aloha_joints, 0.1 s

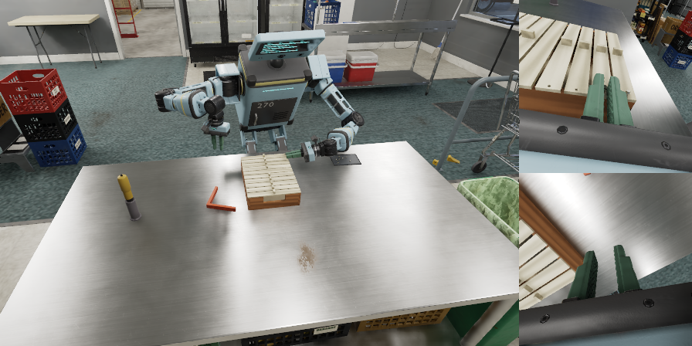R joints 114 76 -74 123 -86 99 -104, 409 -369 939, 1 -1 -100, -49 -87 1, 22. L joints 74 32 -64 96 -52 49 -78, 445 -29 854, -20 -96 -18, -98 21 0, 6. Torso joints 368. Base. Camera 1619 -505 1681, -77 21 -60, 27 96 0
[1.300, 0.564, -1.113, 1.682, -0.914, 0.856, -1.364, 0.06, 1.993, 1.327, -1.299, 2.142, -1.499, 1.735, -1.816, 0.20, 0.368, 0.000, 0.000, 0.000]

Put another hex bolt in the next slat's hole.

[1.297, 0.561, -1.113, 1.678, -0.915, 0.856, -1.368, 0.00, 1.993, 1.327, -1.299, 2.142, -1.499, 1.735, -1.816, 0.20, 0.368, 0.000, 0.000, 0.000]
